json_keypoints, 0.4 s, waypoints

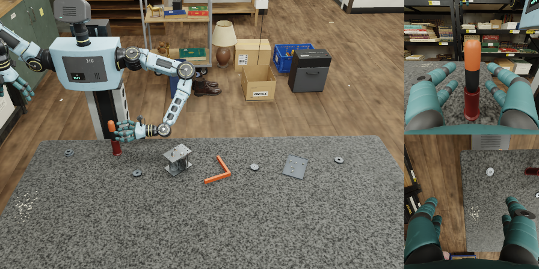R 389 -223 381, 0 0 -100, 0 100 0, 112, tips 19 -66 131, 19 66 131, -19 66 131, -19 -66 131. L 340 168 142, 1 -100 0, -100 -1 0, 52, tips 19 34 131, 19 -34 131, -19 -34 131, -19 34 131. Base. Camera 1597 554 1146, -77 1 -63, 2 100 0
{"right": {"points": [389.3, -223.1, 500.7, 388.8, -288.6, 380.5, 389.1, -156.9, 380.9], "thumb": [18.6, -65.8, 131.2], "index": [18.6, 65.7, 131.2], "middle": [-18.6, 65.7, 131.2], "ring": [-18.6, -65.7, 131.2]}, "left": {"points": [339.6, 288.3, 142.7, 304.4, 168.1, 142.5, 376.2, 168.4, 142.4], "thumb": [18.6, 34.0, 131.1], "index": [18.6, -34.0, 131.0], "middle": [-18.6, -33.9, 131.2], "ring": [-18.6, 34.0, 131.2]}, "base": [0.0, 0.0, 0.000]}

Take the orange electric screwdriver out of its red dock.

{"right": {"points": [389.1, -222.9, 500.8, 388.6, -288.3, 380.6, 388.9, -156.6, 381.0]}, "left": {"points": [339.3, 285.3, 142.8, 304.2, 165.1, 142.7, 375.4, 165.4, 142.7], "thumb": [18.6, 34.1, 131.1], "index": [18.6, -34.3, 130.9], "ring": [-18.6, 33.7, 131.2]}, "base": [0.0, 0.1, 0.000]}
